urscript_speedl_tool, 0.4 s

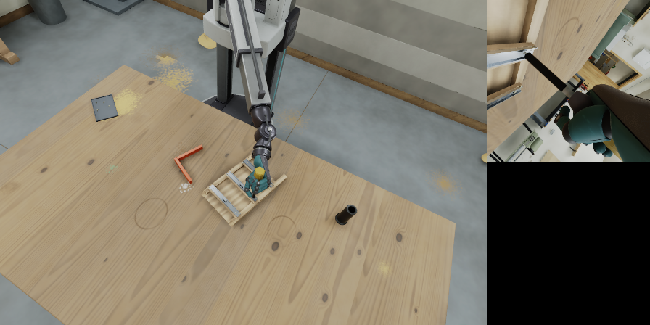R 63 799 388, -73 12 -68, 68 20 -70, 0, tips 36 64 102, 19 31 73, 5 29 74, -9 26 68, -20 27 68. Base. Camera 943, 6 84 54, 100 -7 0

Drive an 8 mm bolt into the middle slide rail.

speedl(in_tool([0.004, -0.001, 0.000, 0.00, 0.00, 0.00]), a=5)
rq_move(255)
set_thumb([0.000, 0.000, 0.000])
set_index([0.000, 0.000, 0.000])
set_middle([0.000, -0.003, 0.000])
set_ring([0.000, 0.000, 0.000])
set_little([0.000, 0.000, 0.000])
set_base([0.000, 0.000, 0.000])
